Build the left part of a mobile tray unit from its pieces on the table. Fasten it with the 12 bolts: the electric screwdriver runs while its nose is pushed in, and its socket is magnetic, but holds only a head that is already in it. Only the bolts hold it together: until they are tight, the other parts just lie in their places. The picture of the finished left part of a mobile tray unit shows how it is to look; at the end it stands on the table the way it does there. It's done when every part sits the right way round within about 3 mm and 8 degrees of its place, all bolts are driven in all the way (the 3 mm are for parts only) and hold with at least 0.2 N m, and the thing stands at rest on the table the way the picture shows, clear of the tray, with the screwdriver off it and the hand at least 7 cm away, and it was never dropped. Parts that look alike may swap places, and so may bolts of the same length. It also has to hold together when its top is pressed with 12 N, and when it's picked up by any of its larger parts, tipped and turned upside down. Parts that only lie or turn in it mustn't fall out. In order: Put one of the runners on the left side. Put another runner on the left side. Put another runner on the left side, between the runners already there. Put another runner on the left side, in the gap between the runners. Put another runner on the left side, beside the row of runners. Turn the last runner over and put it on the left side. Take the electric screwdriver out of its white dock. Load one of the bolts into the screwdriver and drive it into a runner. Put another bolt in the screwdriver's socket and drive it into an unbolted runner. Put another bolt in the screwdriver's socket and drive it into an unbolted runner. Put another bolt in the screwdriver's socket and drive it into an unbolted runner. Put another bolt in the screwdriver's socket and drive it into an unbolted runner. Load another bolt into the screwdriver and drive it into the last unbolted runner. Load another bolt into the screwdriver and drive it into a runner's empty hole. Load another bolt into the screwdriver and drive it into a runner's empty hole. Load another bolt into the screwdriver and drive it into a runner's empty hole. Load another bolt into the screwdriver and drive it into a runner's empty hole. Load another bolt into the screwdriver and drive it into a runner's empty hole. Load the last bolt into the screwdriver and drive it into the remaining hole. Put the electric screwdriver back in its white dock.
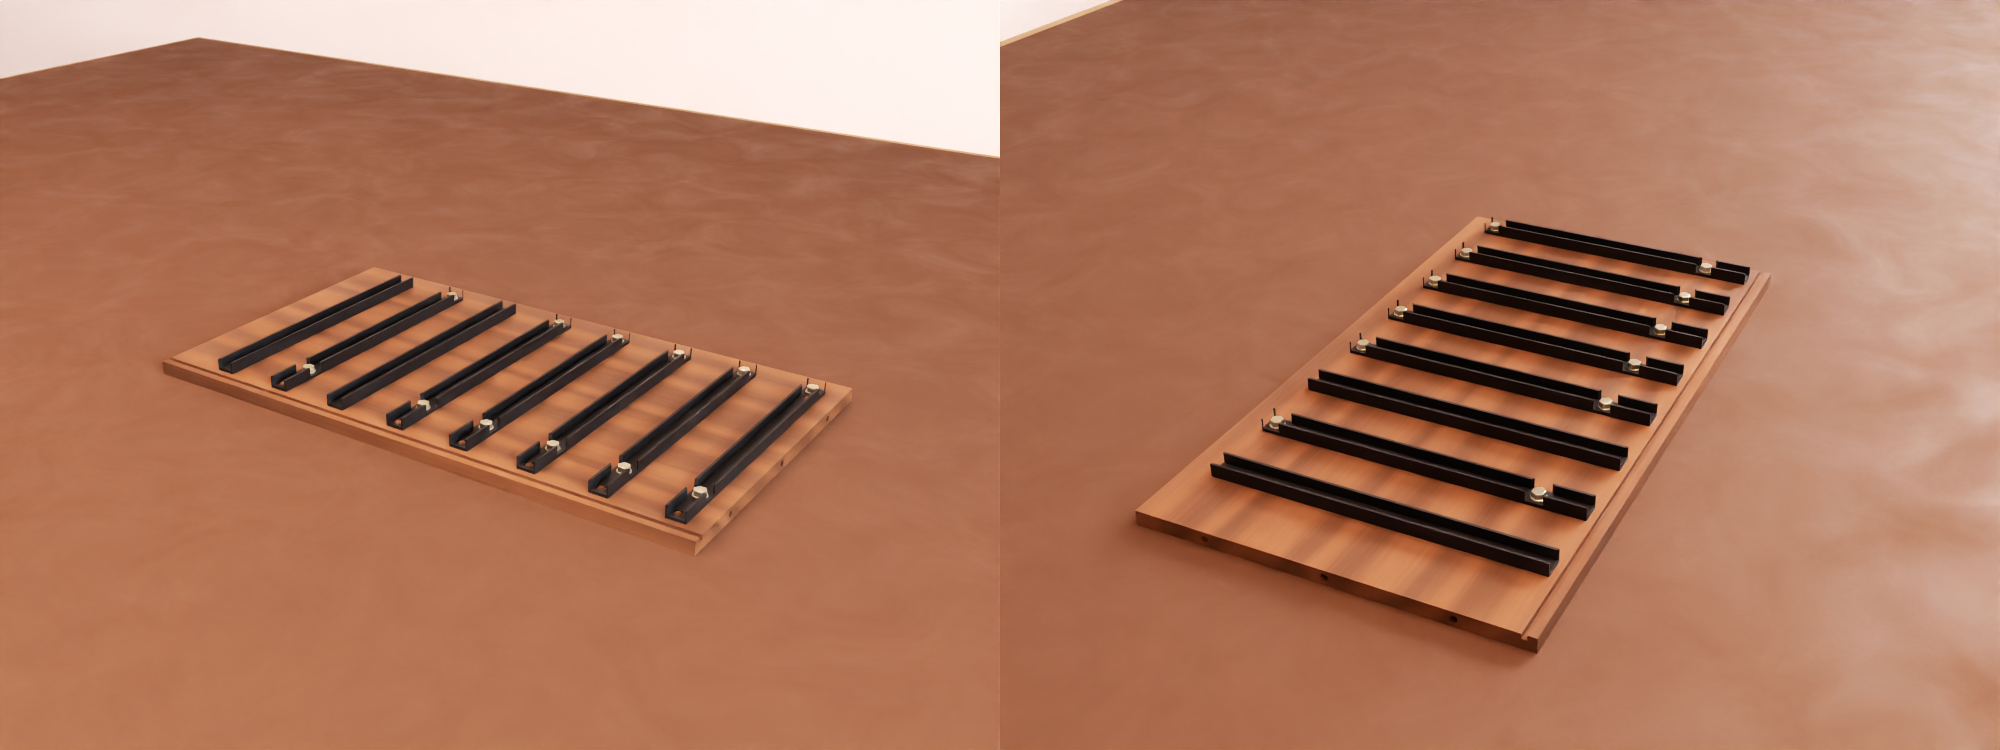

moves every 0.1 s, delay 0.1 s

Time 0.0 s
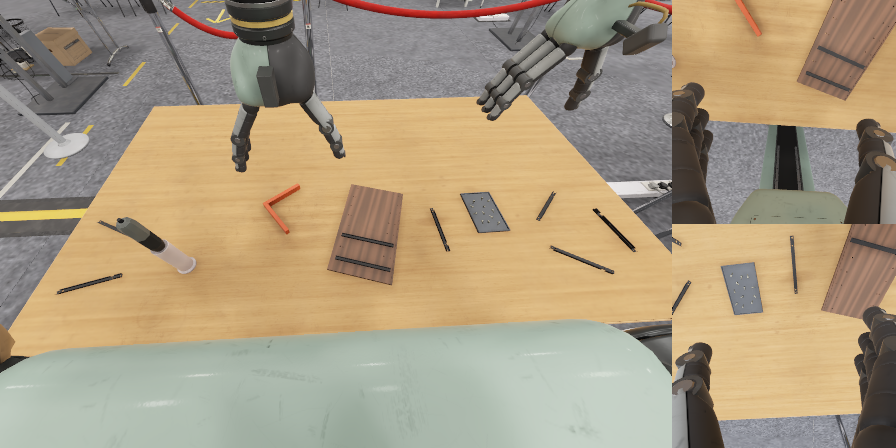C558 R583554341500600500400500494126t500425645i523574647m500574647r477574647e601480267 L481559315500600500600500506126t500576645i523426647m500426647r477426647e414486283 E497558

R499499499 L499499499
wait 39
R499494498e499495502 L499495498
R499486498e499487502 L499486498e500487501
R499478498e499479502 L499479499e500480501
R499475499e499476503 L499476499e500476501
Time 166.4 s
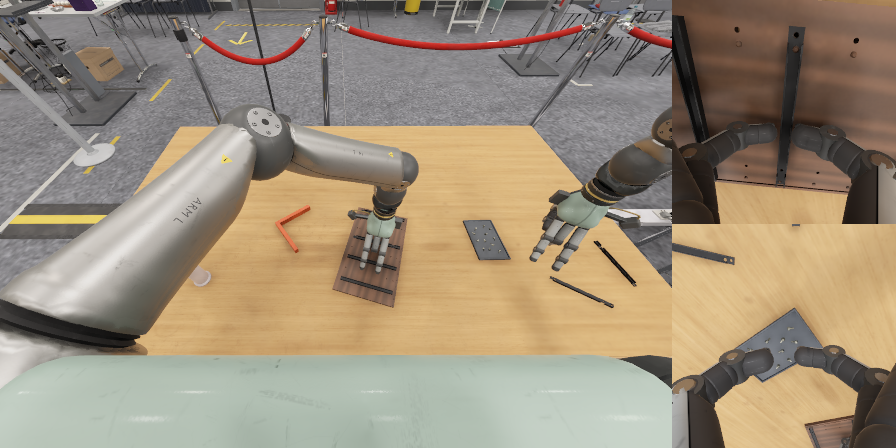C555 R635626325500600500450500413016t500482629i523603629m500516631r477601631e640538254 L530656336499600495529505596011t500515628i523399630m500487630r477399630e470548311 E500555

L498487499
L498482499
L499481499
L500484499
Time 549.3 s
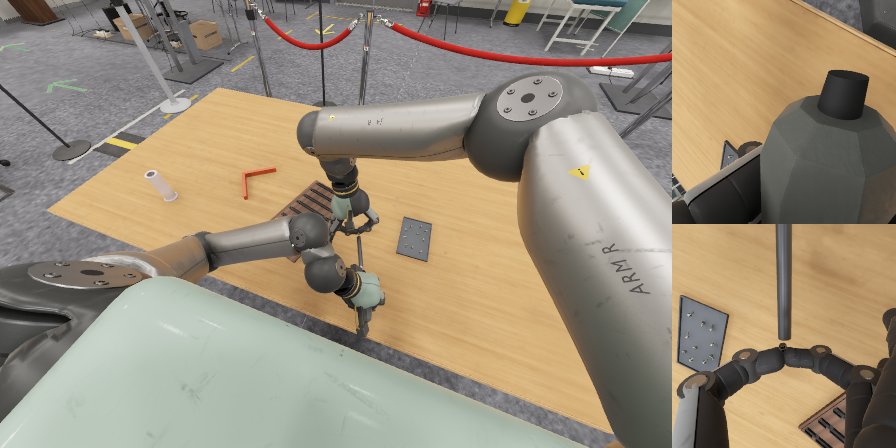C555 R514631328524595482403523492000t500492629i523586641m500506630r477592638e545532294 L527646286557582500418557500000t500499638i523533550m500517577r477533550e422615303 E520555

R501499499499503514500e534491500 Li499455470m501474441r501453470
R502499498499504517500 Li499455470m501474441r501453470
R502498498499505519500e549503498 Li499455470m501474441r501453470
R502499498499505520500 Li499455470m501474441r501453470
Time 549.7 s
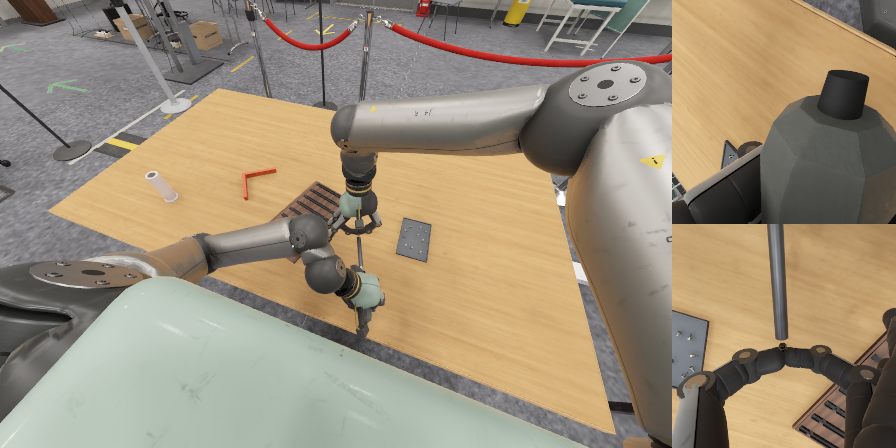C555 R514631328502598480400502497000t500492628i523586641m500506630r477592638e560530295 L527647286557582500418557500000t500499638i523533550m500517577r477533550e422615303 E520555

R502498498499504519500 Li499455470m501474441r501453470
R502499498499504517500e542520494 Li499455470m501474441r501453470
R501499498499503514500 Li499455470m501474441r501453470
R501500498499502509500 Li499455470m501474441r501453470
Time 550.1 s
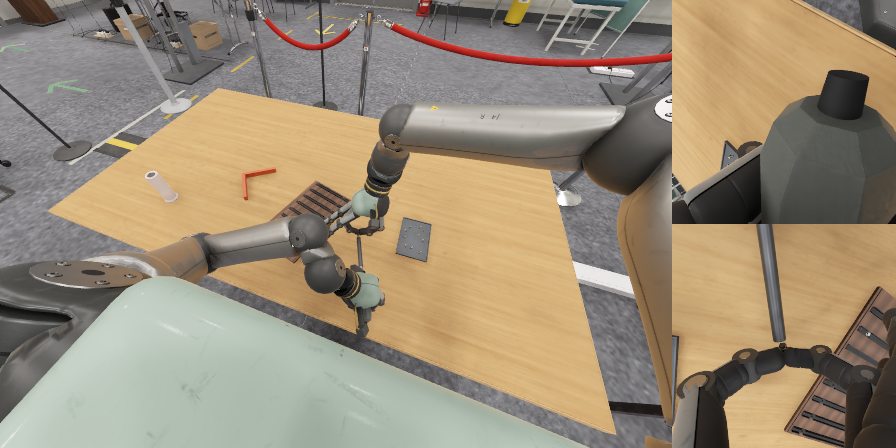C555 R514631328475595479403475503000t500492628i523586641m500506630r477592638e580536292 L527647286557582500418557500000t500499638i523533550m500517577r477533550e421615303 E520555

R500500498500501506500 Li499455470m501474441r501453470
R500500497500501503500 Li499455470m501474441r501453470
R501500496 Li499455470m501474441r501453470
R500501495 Li499455470m501474441r501453470
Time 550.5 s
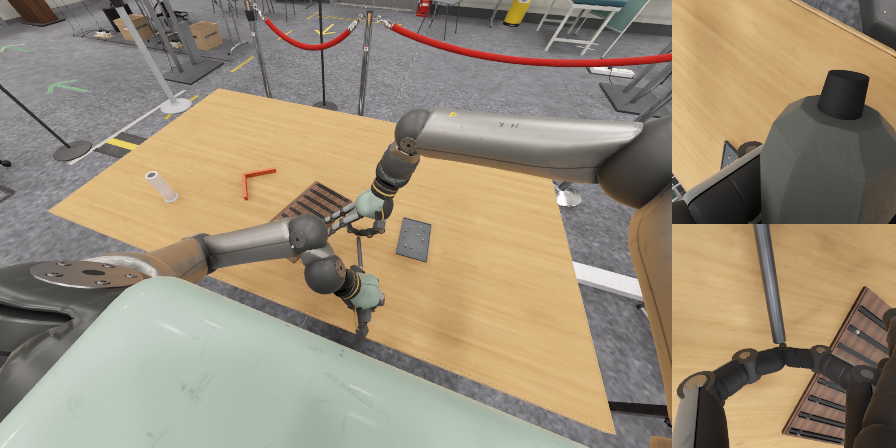C555 R514631327468592479405468505000t500492628i523586641m500506630r477592638e587539291 L527647286557582500418557500000t500499638i523533550m500517577r477533550e421615302 E520555

R500502496 Li499455470m501474441r501453470
R500503496501500500500 Li499455470m501474441r501453470
R500502496503500500500 L501498500500500498500i499455470m501474441r501453470e493499500
R501501496505499500500 L503496499500501493500i499455470m501474441r501453470e477499491
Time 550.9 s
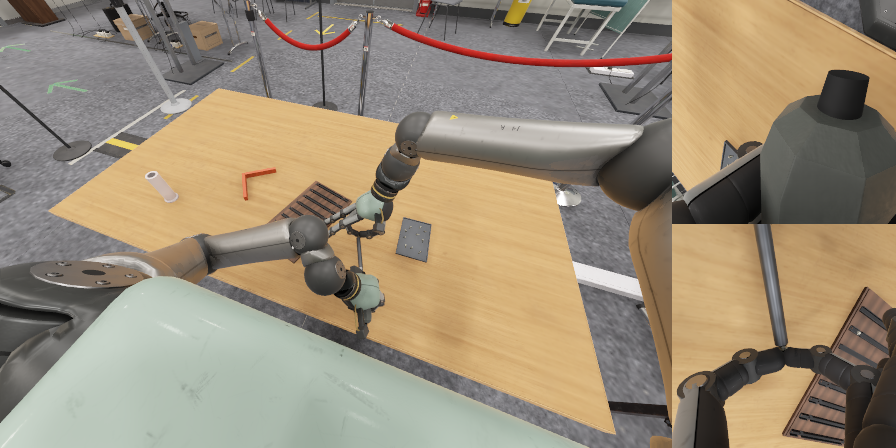C555 R514632327468593480405468505000t500492628i523586641m500506630r477592638e587540291 L527647286557582501418557500000t500499638i523533550m500517577r477533550e421615302 E520555

R501500496507500500500 L505494499499501488500i499455470m501474441r501453470
R500498496509500500500 L506491500499501484500i499455470m501474441r501453470
R499497496509500500500 L506490501500500482500i499455470m501474441r501453470
R500497497 L506490501501500481500i499455470m501474441r501453470
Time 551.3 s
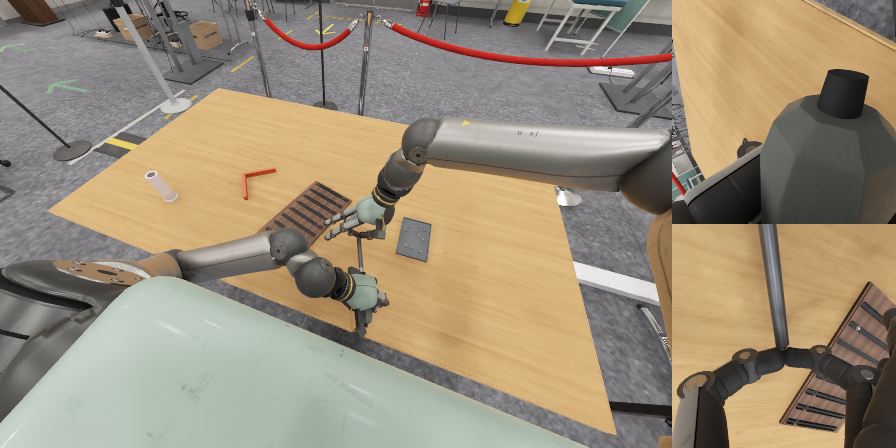C555 R514632326468594491405468501000t500492629i523586641m500506630r477592638e592540289 L530644285572570500430572500000t500499638i523533550m500517577r477533550e408616293 E520555

R501498498502500500500 L506490501501500480500i499455470m501474441r501453470
L505489502500500479500i499455470m501474441r501453470
L504489501500500480500i499455470m501474441r501453470
R500499498 L503489501500500480500i499455470m501474441r501453470
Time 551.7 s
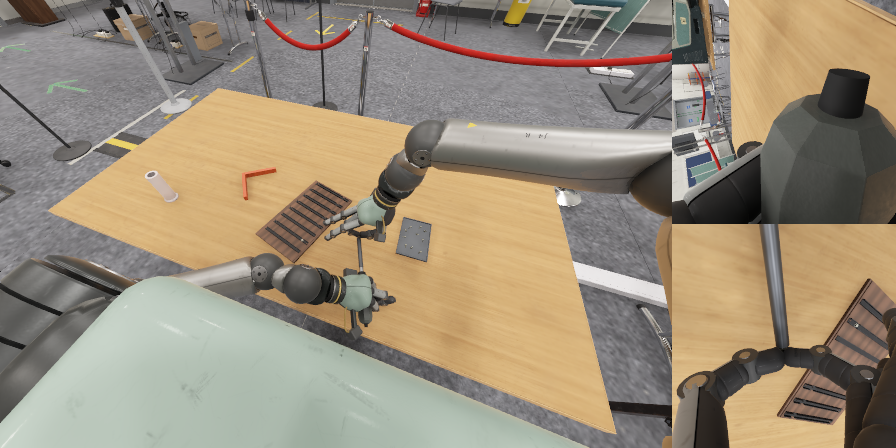C555 R514632326467594494405467500000t500492629i523586641m500506631r477592638e594540288 L533639286588547501453588500000t500499638i523533550m500517577r477533550e395616276 E520555

L503488500501500480500i499455470m501474441r501453470
L502487500501500480500i499455470m501474441r501453470
R500499497 L501487500500500480500i499455470m501472443r501453470
L500488500500500481500i499455470m501472444r501453470
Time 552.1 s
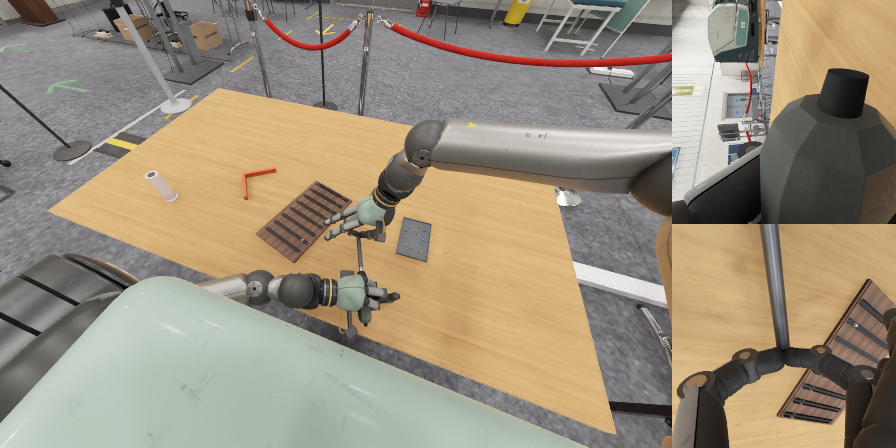C555 R514632326468594494405467500000t500492629i523586641m500507631r477592638e594540288 L534633286598519502481598501000t500499638i523533550m500517577r477533550e390615266 E520555

R501500498 L500490500500500484500i499455470m501473443r501453470
R501500499 Li499455470m501474442r501453470
R501499501m500496498 L501498500500501498500i499455470m501472444r501453470
R501499504t500501500m500495497 Li499455470m501473443r501453470
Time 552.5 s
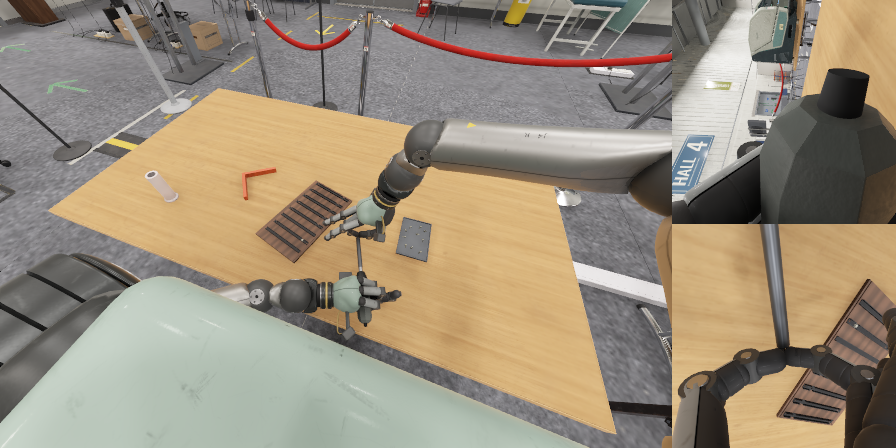C555 R514632326467594494405467500000t500493628i523586641m500507631r477592638e594540288 L534630286600501502499600501000t500499638i523533550m500517577r477533550e390616261 E520555

R501499507 Li499455470m501474442r501453470
R500499509 Li499455470m501472444r501453470
R500500508m500496498 Li499455470m501473443r501453470
R500500504 Li499455470m501474442r501453470
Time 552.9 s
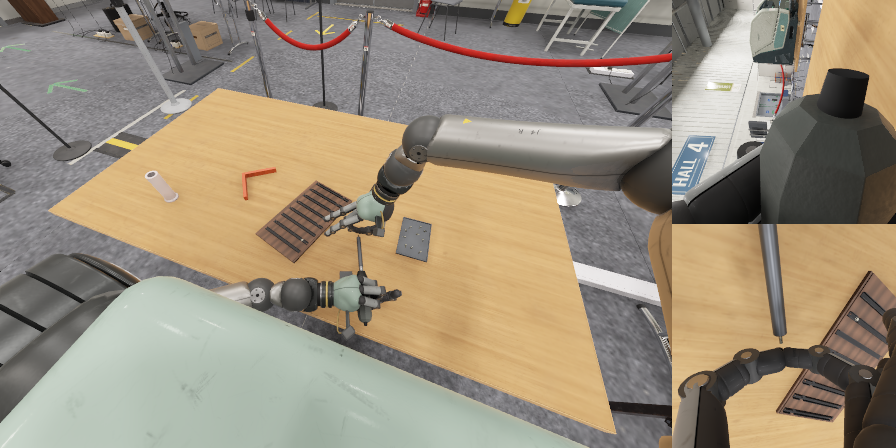C555 R514632330468594494405468500000t500493628i523586641m500505630r477592638e592540289 L534630286600500501500600501000t500499638i523533550m500517577r477533550e390616262 E520555

Li499455470m501472444r501453470
Li499455470m501473443r501453470
Li499455470m501474442r501453470
Li499455470m501472444r501453470
Li499455470m501473443r501453470
Li499455470m501474442r501453470
Li499455470m501472444r501453470
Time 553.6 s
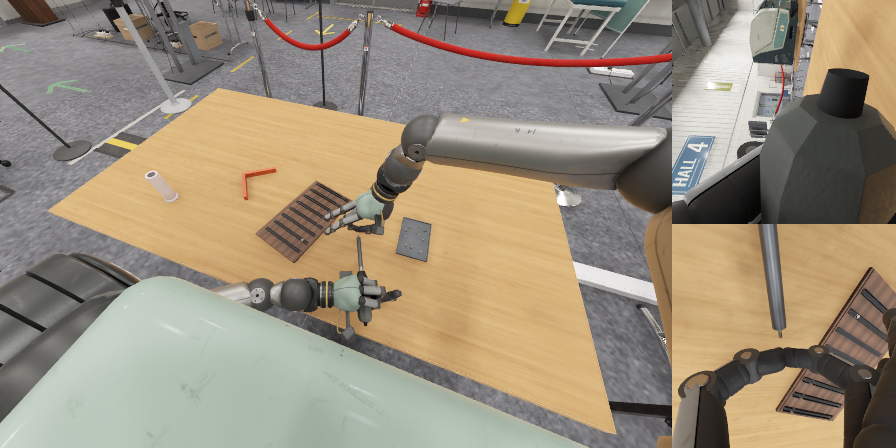C555 R514632331468594494405468500000t500493628i523586641m500505630r477592638e591540289 L534630286600500501500600501000t500499638i523533550m500517577r477533550e390616262 E520555

Li499455470m501473443r501453470
Li499455470m501474442r501453470
Li499455470m501472444r501453470
Li499455470m501473443r501453470
Li499455470m501474442r501453470
Li499455470m501472444r501453470
Li499455470m501473443r501453470
Li499455470m501474442r501453470
Li499455470m501472444r501453470
Li499455470m501473443r501453470
Li499455470m501474442r501453470
Li499455470m501472444r501453470
Li499455470m501473443r501453470
Li499455470m501474442r501453470
Li499455470m501472444r501453470
Li499455470m501473443r501453470
Li499455470m501474442r501453470
Li499455470m501472444r501453470
Li499455470m501473443r501453470
Li499455470m501474442r501453470
Li499455470m501472444r501453470
Li499455470m501473443r501453470
Li499455470m501474442r501453470
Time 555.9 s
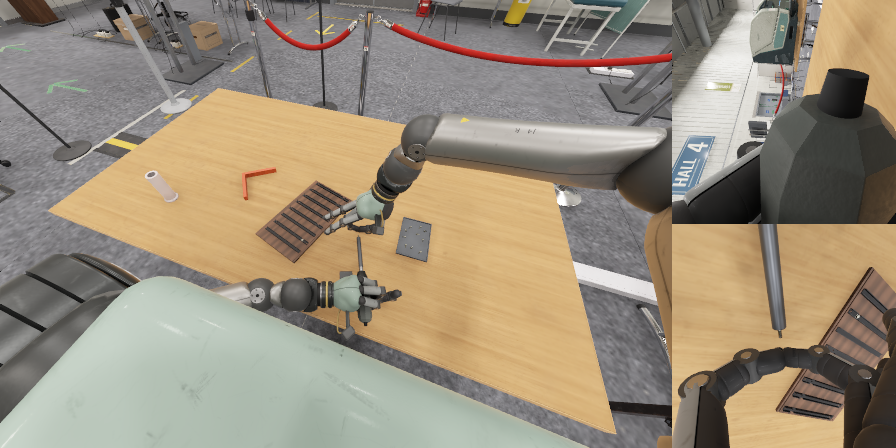C555 R514632331468594494405468500000t500493628i523586641m500505630r477592638e591540289 L534630286600500501500600501000t500499638i523533550m500517577r477533550e390616262 E520555

Li499455470m501472444r501453470
Li499455470m501473443r501453470
Li499455470m501474442r501453470
Li499455470m501472444r501453470
Li499455470m501473443r501453470
Li499455470m501474442r501453470
Li499455470m501472444r501453470
Li499455470m501473443r501453470
Li499455470m501474442r501453470
Li499455470m501472444r501453470
Li499455470m501473443r501453470
Li499455470m501474442r501453470
Li499455470m501472444r501453470
Li499455470m501473443r501453470
Li499455470m501474442r501453470
Li499455470m501472444r501453470
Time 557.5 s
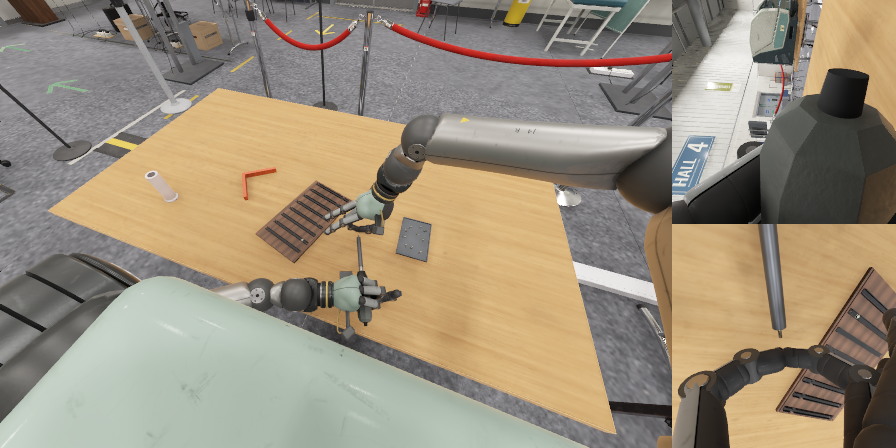C555 R514632331468594494405468500000t500493628i523586641m500505630r477592638e591540289 L534630286600500501500600501000t500499638i523533550m500517577r477533550e390616262 E520555

Li499455470m501473443r501453470
Li499455470m501474442r501453470
Li499455470m501472444r501453470
Li499455470m501473443r501453470
Li499455470m501474442r501453470
Li499455470m501472444r501453470
Li499455470m501473443r501453470
Li499455470m501474442r501453470
Li499455470m501472444r501453470
Li499455470m501473443r501453470
Li499455470m501474442r501453470
Li499455470m501472444r501453470
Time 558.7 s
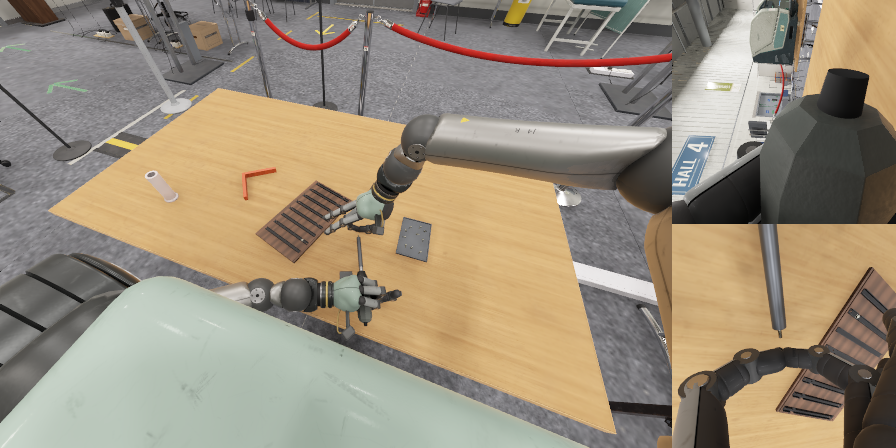C555 R514632331468594494405468500000t500493628i523586641m500505630r477592638e591540289 L534630286600500501500600501000t500499638i523533550m500517577r477533550e390616262 E520555

Li499455470m501473443r501453470
Li499455470m501474442r501453470
Li499455470m501472444r501453470
Li499455470m501473443r501453470
Li499455470m501474442r501453470
Li499455470m501472444r501453470
Li499455470m501473443r501453470
Li499455470m501474442r501453470
Li499455470m501472444r501453470
Li499455470m501473443r501453470
Li499455470m501474442r501453470
Li499455470m501472444r501453470
Li499455470m501473443r501453470
Li499455470m501474442r501453470
Li499455470m501472444r501453470
Li499455470m501473443r501453470
Li499455470m501474442r501453470
Li499455470m501472444r501453470
Li499455470m501473443r501453470
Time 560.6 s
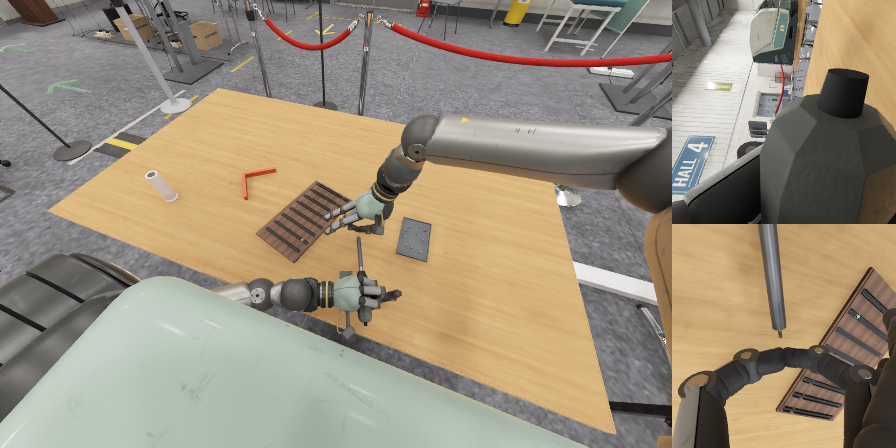C555 R514632331468594494405468500000t500493628i523586641m500505630r477592638e591540289 L534630286600500501500600501000t500499638i523533550m500517577r477533550e390616262 E520555

Li499455470m501474442r501453470
Li499455470m501472444r501453470
Li499455470m501473443r501453470
Li499455470m501474442r501453470
Li499455470m501472444r501453470
Li499455470m501473443r501453470
Li499455470m501474442r501453470
Li499455470m501472444r501453470
Li499455470m501473443r501453470
Li499455470m501474442r501453470
Li499455470m501472444r501453470
Li499455470m501473443r501453470
Li499455470m501474442r501453470
Li499455470m501472444r501453470
Li499455470m501473443r501453470
Li499455470m501474442r501453470
Li499455470m501472444r501453470
Li499455470m501473443r501453470
Li499455470m501474442r501453470
Li499455470m501472444r501453470
Li499455470m501473443r501453470
Li499455470m501474442r501453470
Li499455470m501472444r501453470
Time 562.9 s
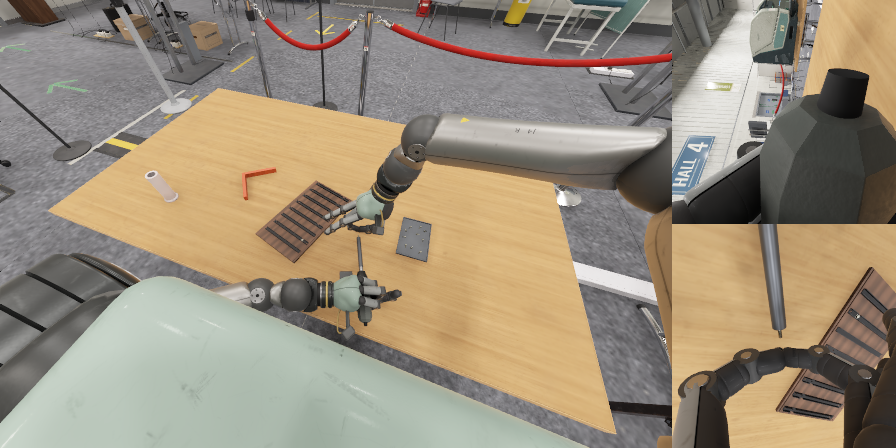C555 R514632331468594494405468500000t500493628i523586641m500505630r477592638e591540289 L534630286600500501500600501000t500499638i523533550m500517577r477533550e390616262 E520555

Li499455470m501473443r501453470
Li499455470m501474442r501453470
Li499455470m501472444r501453470
Li499455470m501473443r501453470
Li499455470m501474442r501453470
Li499455470m501472444r501453470
Li499455470m501473443r501453470
Li499455470m501474442r501453470
Li499455470m501472444r501453470
Li499455470m501473443r501453470
Li499455470m501474442r501453470
Li499455470m501472444r501453470
Li499455470m501473443r501453470
Li499455470m501474442r501453470
Li499455470m501472444r501453470
Li499455470m501473443r501453470
Li499455470m501474442r501453470
Li499455470m501472444r501453470
Li499455470m501473443r501453470
Li499455470m501474442r501453470
Li499455470m501472444r501453470
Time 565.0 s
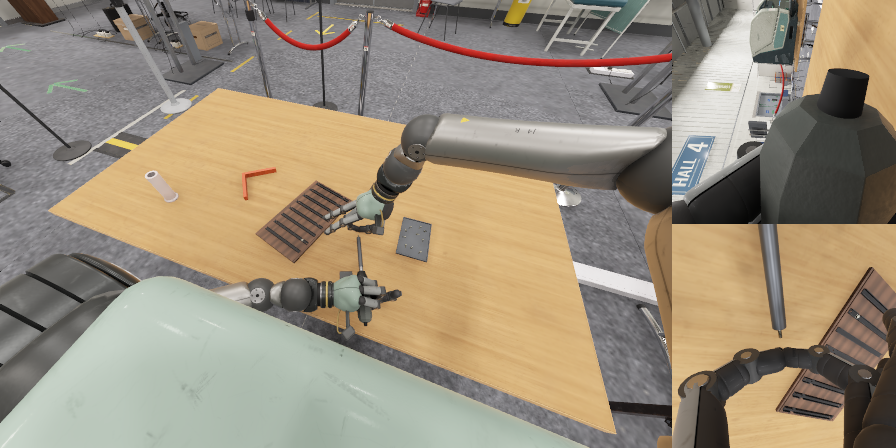C555 R514632331468594494405468500000t500493628i523586641m500505630r477592638e591540289 L534630286600500501500600501000t500499638i523533550m500517577r477533550e390616262 E520555

Li499455470m501473443r501453470
Li499455470m501474442r501453470
Li499455470m501472444r501453470
Li499455470m501473443r501453470
Li499455470m501474442r501453470
Li499455470m501472444r501453470
Li499455470m501473443r501453470
Li499455470m501474442r501453470
Li499455470m501472444r501453470
Li499455470m501473443r501453470
Li499455470m501474442r501453470
Li499455470m501472444r501453470
Li499455470m501473443r501453470
Li499455470m501474442r501453470
Li499455470m501472444r501453470
Li499455470m501473443r501453470
Li499455470m501474442r501453470
Li499455470m501472444r501453470
Li499455470m501473443r501453470
Li499455470m501474442r501453470
Li499455470m501472444r501453470
Li499455470m501473443r501453470
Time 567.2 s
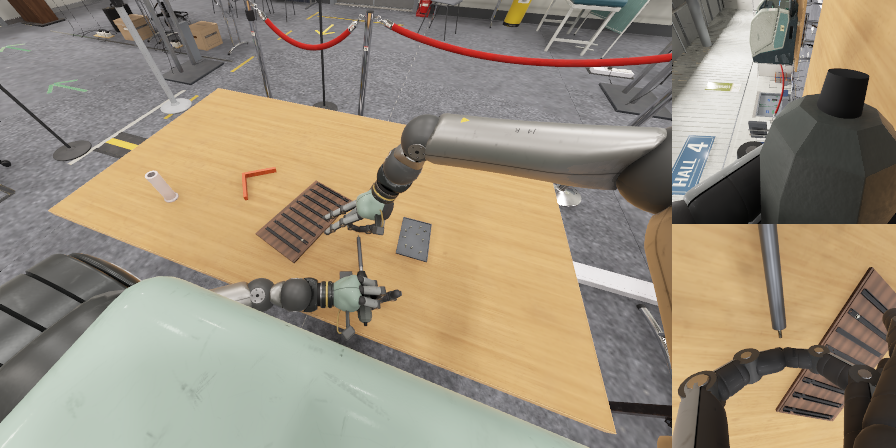C555 R514632331468594494405468500000t500493628i523586641m500505630r477592638e591540289 L534630286600500501500600501000t500499638i523533550m500517577r477533550e390616262 E520555

Li499455470m501474442r501453470
Li499455470m501472444r501453470
Li499455470m501473443r501453470
Li499455470m501474442r501453470
Li499455470m501472444r501453470
Li499455470m501473443r501453470
Li499455470m501474442r501453470
Li499455470m501472444r501453470
Li499455470m501473443r501453470
R501499500 Li499455470m501474442r501453470
R500499505 Li499455470m501472444r501453470
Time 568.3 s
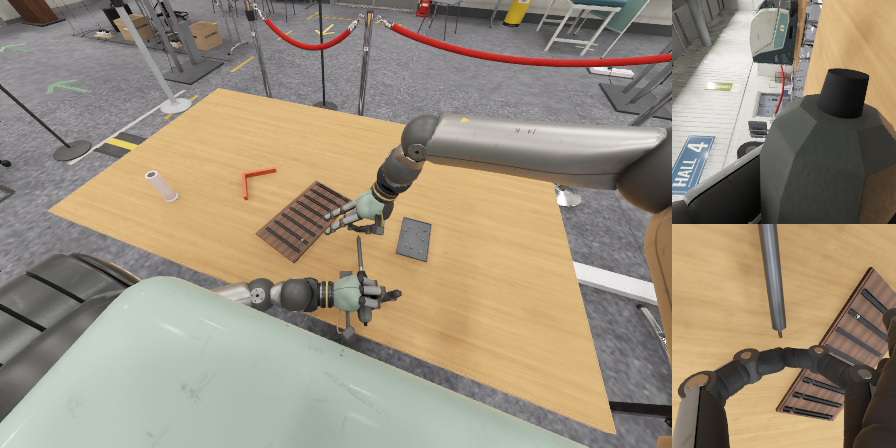C555 R514632331468594494405468500000t500493628i523586641m500505630r477592638e591540289 L534630286600500501500600501000t500499638i523533550m500517577r477533550e390616262 E520555

R501497511500498500500i500501500r500503498 Li499455470m501473443r501453470
R504493516501494499500t500499500i500505497m500499499r500504497 Li499455470m501474442r501453470
R509487518502489499500t500496501i500510493m500503500r500507494 L500499499i499455470m501472444r501453470
R516482514502482498500t500495501i500513491m500506500r500507494 Li499455470m501473443r501453470
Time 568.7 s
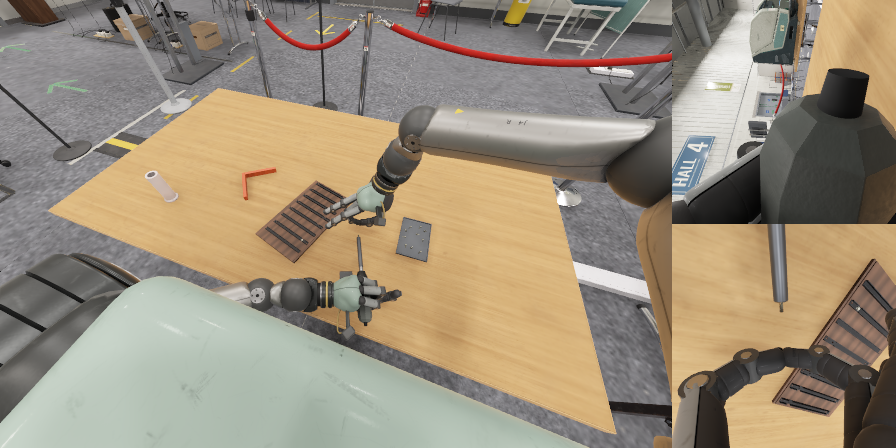C555 R515630337469595493405468494000t500492628i523589639m500505630r477594636e588538290 L534630286600500501500600501000t500499638i523533550m500517577r477533550e390616262 E520555

R522480508503476497500r500507494 L500498499i499455470m501474442r501453470
R526482501504472496500i500507494e489471497 L500494502497499500500i499455470m501472444r501453470
R530486495505468496500r500506495 L498487506492497498500i499455470m501473443r501453470
R531492492505466496500t500499500 L496478513485495496500i499455470m501474442r501453470
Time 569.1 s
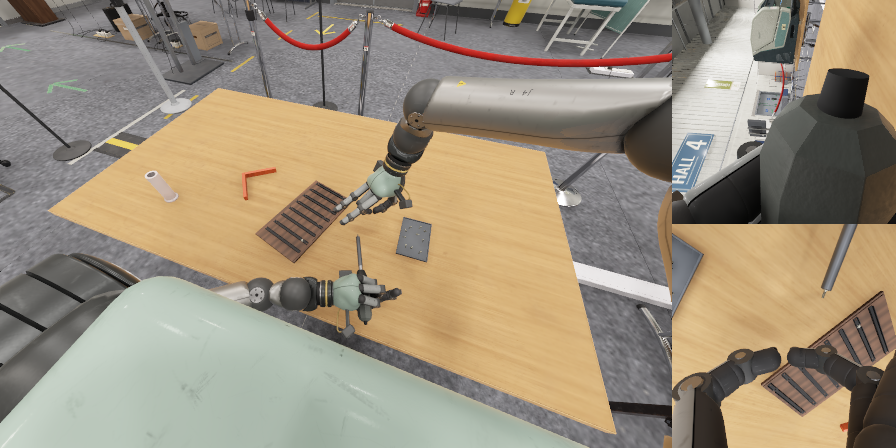C555 R525623340477597487413474457005t500488629i523601631m500510630r477599633e583528290 L534628287600499503501600498000t500499638i523533550m500517577r477533550e390616262 E520555

R530498492504467496500i500502498 L494471521479494495500i499455470m501472444r501453470
R529502491504467495500i500502498 L492465531474492494500i499455470m501473443r501453470
R529504491505466495500 L490463538470491492500i499455470m501474442r501453470
R528507490505467496500 L487465543470491492500i499455470m501472444r501453470
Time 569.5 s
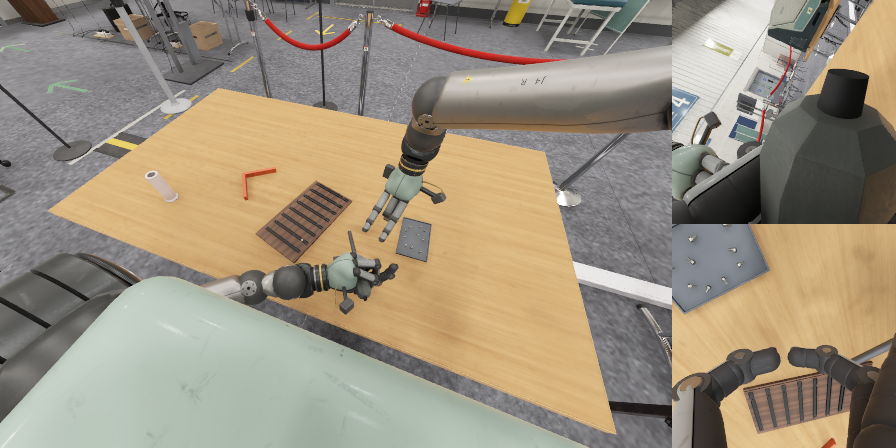C555 R538622337490598485444482419006t500488629i523598633m500511630r477602629e582519288 L530616299599493514512593465000t500499638i523533550m500517577r477533550e389615260 E520555

R528511489505467496500i500502498 L484467550469490492500i499455470m501473443r501453470
R528515488504467495500e510502497 L481472554468490492500i499455470m501474442r501453470
R528519488504467495500e516510498 L479477556468490491500i499455470m501472444r501453470
R526525488504468496500e521517499 L478484558469490492500i499455470m501473443r501453470
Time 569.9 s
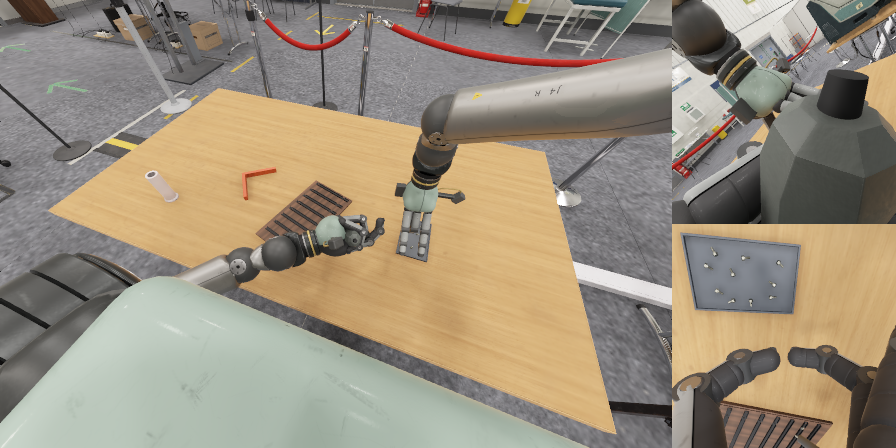C555 R551628333503599490490491401006t500488629i523596635m500511630r477603629e584516286 L522603322594491532530564429000t500499638i523533550m500517577r477533550e387613262 E520555

R524530488505469496500e523522499 L477492558469490492500i499455470m501474442r501453470
R521534489504473497500e520525500 L474499559469490492500i499455470m501472444r501453470
R518536490503478497500i500504497e517528500 L469505562468490492500i499455470m501473443r501453470
R512531493502485498500 L467512561469490492500i499455470m501474442r501453470
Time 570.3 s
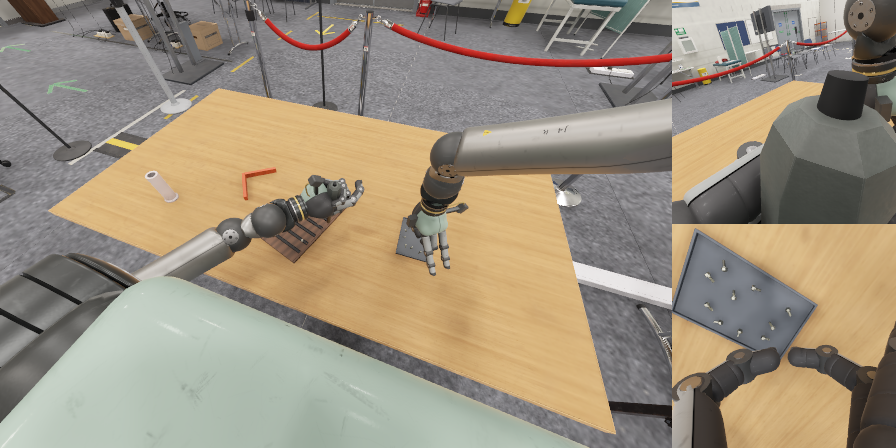C555 R560642329510599499532496405006t500488629i523596635m500511630r477603629e593525285 L511601348588498548547522415000t500499638i523533550m500517577r477533550e386611268 E520555

R507526494502490498500 L466519559470490492500i499455470m501472444r501453470
R504516497i500504496e503513502 L470524550473492493500i499455470m501473443r501453470e502494515
R501509498501499500500i500504497 L477526537479494495500i499455470m501474442r501453470
Ri500504496 L485524524486495497500i499455470m501472444r501453470
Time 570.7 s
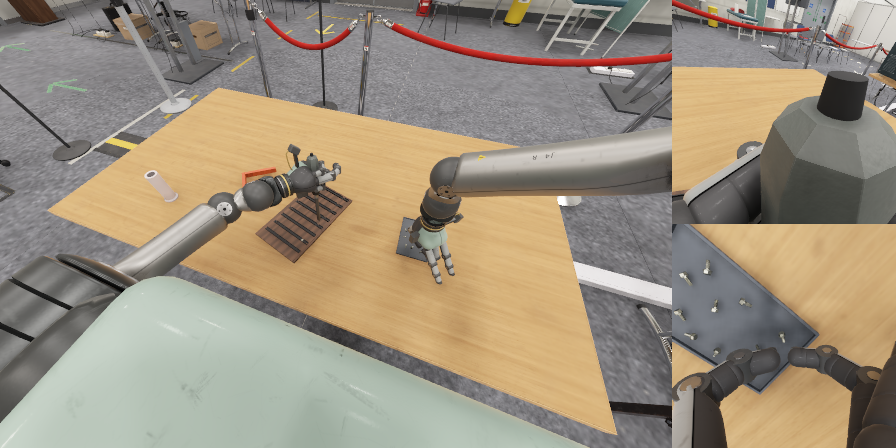C555 R563652327513599503544497410006t500488629i523599632m500511630r477603629e596532285 L497610372582509557558480421000t500499638i523533550m500517577r477533550e386609275 E520555

Ri500503497 L492520513491497499500i499455470m501473443r501453470
L497512504i499455470m501474442r501453470
L499507501i499455470m501472444r501453470
L500503499499499501500i499455470m501473443r501453470
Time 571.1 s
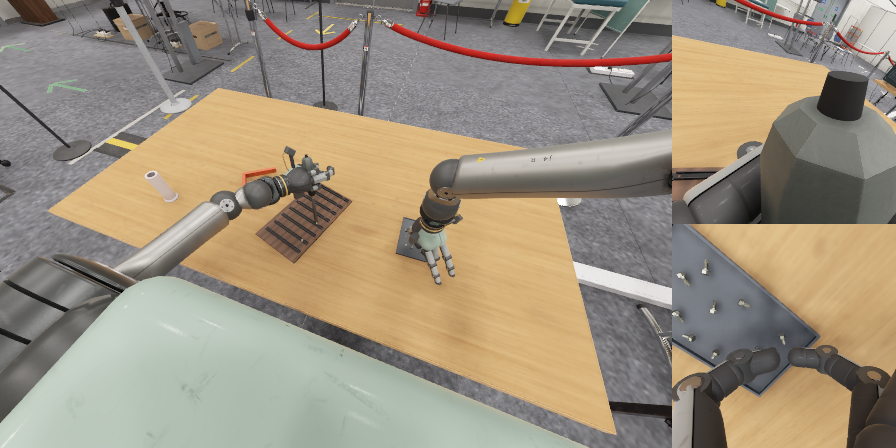C555 R563652327512599503544497410006t500488629i523602629m500511630r477603629e597533285 L494618378580513558559470425000t500499638i523533550m500517577r477533550e388610276 E520555

Li499455470m501474442r501453470
L501498498i499455470m501472444r501453470
Li499455470m501473443r501453470
Li499455470m501474442r501453470
Li499455470m501472444r501453470
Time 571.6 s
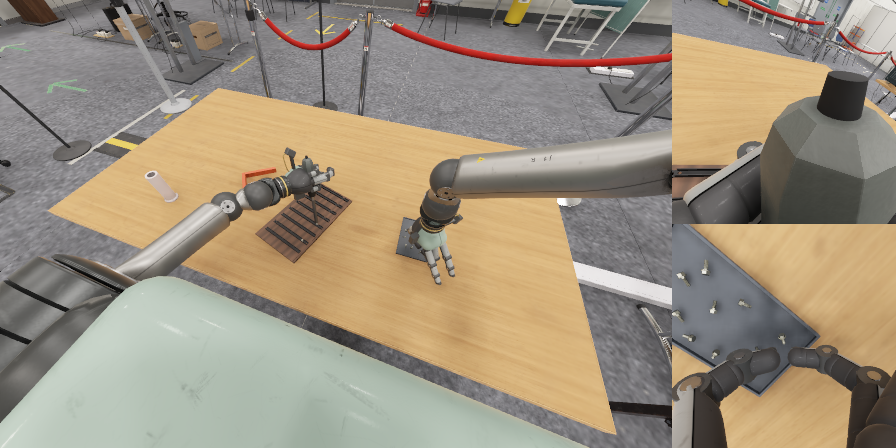C555 R563652327512599503544497410006t500488629i523602629m500511630r477603629e597533285 L494619378579514559560470426000t500499638i523533550m500517577r477533550e389610276 E520555

Li499455470m501473443r501453470
Li499455470m501474442r501453470
Li499455470m501472444r501453470
Li499455470m501473443r501453470
Li499455470m501474442r501453470
Li499455470m501472444r501453470
Li499455470m501473443r501453470
Li499455470m501474442r501453470
Li499455470m501472444r501453470
Li499455470m501473443r501453470
Li499455470m501474442r501453470
Li499455470m501472444r501453470
Li499455470m501473443r501453470
Li499455470m501474442r501453470
Li499455470m501472444r501453470
Li499455470m501473443r501453470
Li499455470m501474442r501453470
Li499455470m501472444r501453470
Li499455470m501473443r501453470
Li499455470m501474442r501453470
Li499455470m501472444r501453470
Li499455470m501473443r501453470
Li499455470m501474442r501453470
Li499455470m501472444r501453470
Li499455470m501473443r501453470
Li499455470m501474442r501453470
Li499455470m501472444r501453470
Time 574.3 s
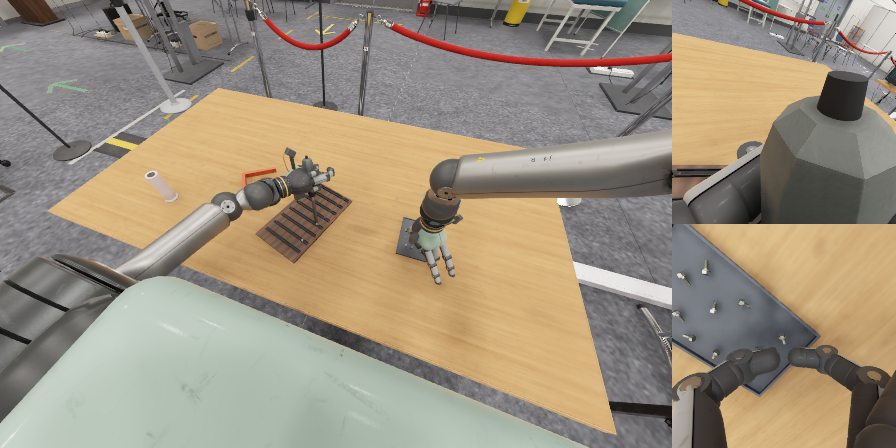C555 R563652327512599503544497410006t500488629i523602629m500511630r477603629e597533285 L494619378579514559560470426000t500499638i523533550m500517577r477533550e389610276 E520555

Li499455470m501473443r501453470
Li499455470m501474442r501453470
Li499455470m501472444r501453470
Li499455470m501473443r501453470
Li499455470m501474442r501453470
Li499455470m501472444r501453470
Li499455470m501473443r501453470
Li499455470m501474442r501453470
Li499455470m501472444r501453470
Li499455470m501473443r501453470
Li499455470m501474442r501453470
Li499455470m501472444r501453470
Li499455470m501473443r501453470
Li499455470m501474442r501453470
Li499455470m501472444r501453470
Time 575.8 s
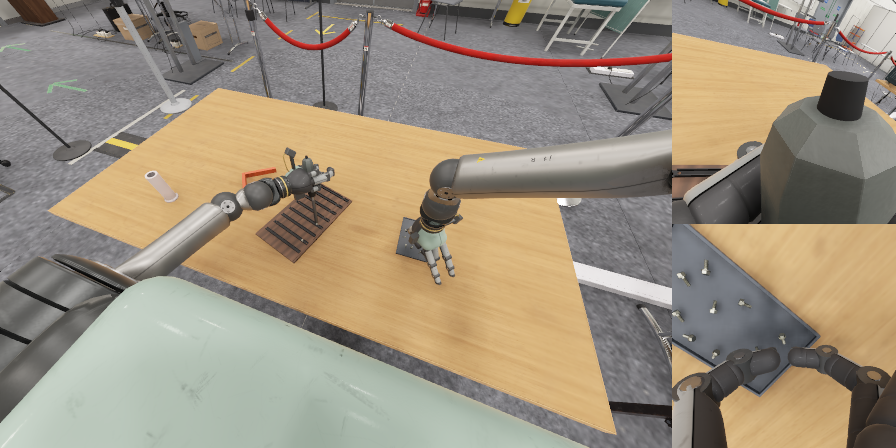C555 R563652327512599503544497410006t500488629i523602629m500511630r477603629e597533285 L494619378579514559560470426000t500499638i523533550m500517577r477533550e389610276 E520555

Li499455470m501473443r501453470
Li499455470m501474442r501453470
Li499455470m501472444r501453470
Li499455470m501473443r501453470
Li499455470m501474442r501453470
Li499455470m501472444r501453470
Li499455470m501473443r501453470
Li499455470m501474442r501453470
Li499455470m501472444r501453470
Li499455470m501473443r501453470
R501500498499501500500 Li499455470m501474442r501453470
R501500498499503500500 Li499455470m501472444r501453470
R501502499499505500500 Li499455470m501473443r501453470
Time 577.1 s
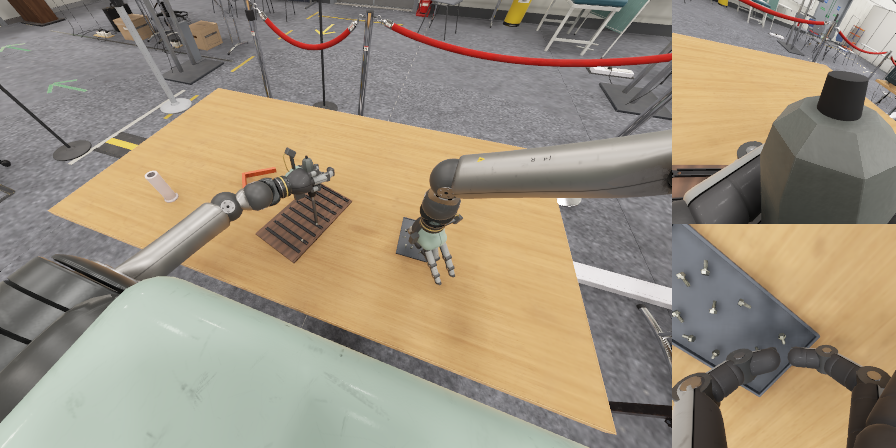C555 R563652327512599502543497410006t500488629i523602629m500511630r477603629e596534285 L494619378579514559560470426000t500499638i523533550m500517577r477533550e389610276 E520555

R501503499498507499500 Li499455470m501474442r501453470
R501504499497509499500 Li499455470m501472444r501453470
R500505499498509499500 Li499455470m501473443r501453470
R500505499498507499500 Li499455470m501474442r501453470
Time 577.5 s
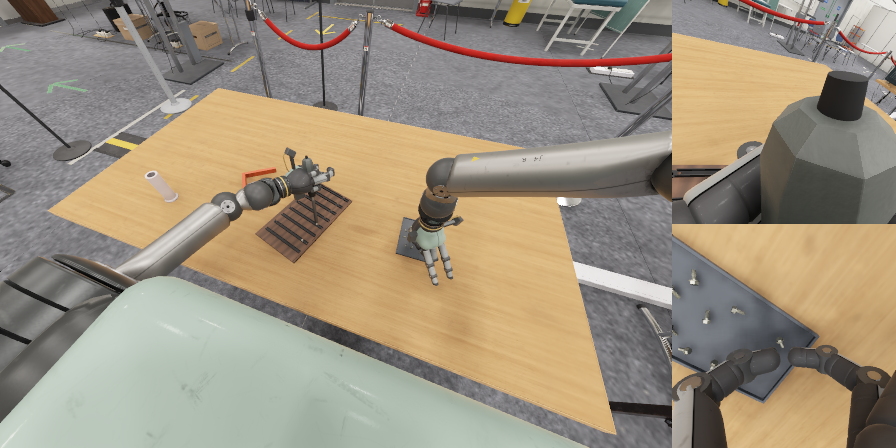C555 R564654327513599498534493406006t500488629i523602629m500511630r477603629e595536287 L494619378579514559560470426000t500499638i523533550m500517577r477533550e389610276 E520555

R500505499498506499500 Li499455470m501472444r501453470
R501505499 Li499455470m501473443r501453470
R500504499 Li499455470m501474442r501453470
R500503499 Li499455470m501472444r501453470
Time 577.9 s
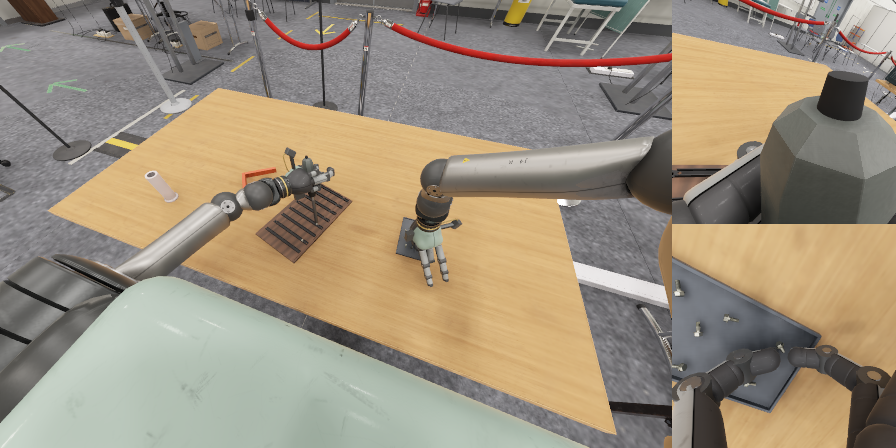C555 R564657327514599494525491404006t500488629i523602629m500511630r477603629e593539288 L494619378579514559560470426000t500499638i523533550m500517577r477533550e389610276 E520555

R500503498 Li499455470m501473443r501453470
R500499499 Li499455470m501474442r501453470
Li499455470m501472444r501453470
R501499499 Li499455470m501473443r501453470
